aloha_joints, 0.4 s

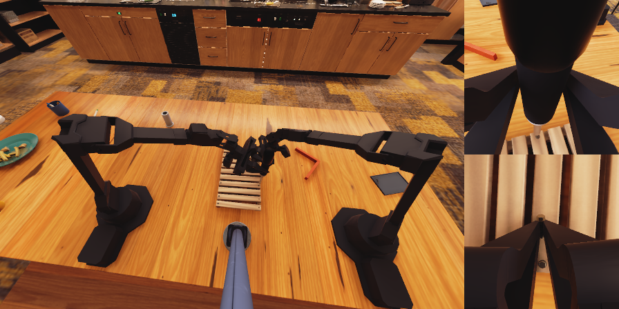R joints 49 24 96 30 45 112, 330 -49 46, -7 45 -89, 99 14 0, 2. L joints 63 18 97 79 37 83, 210 -82 185, -22 -88 -43, -97 24 0, 29. Camera -87 8 659, 58 6 -81, 11 -99 0
[1.092, 0.309, 1.684, 1.378, 0.652, 1.446, 0.45, 0.857, 0.416, 1.684, 0.517, 0.787, 1.963, 0.03]

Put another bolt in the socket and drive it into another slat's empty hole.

[1.092, 0.278, 1.649, 1.293, 0.666, 1.560, 0.37, 0.858, 0.415, 1.684, 0.514, 0.789, 1.968, 0.00]
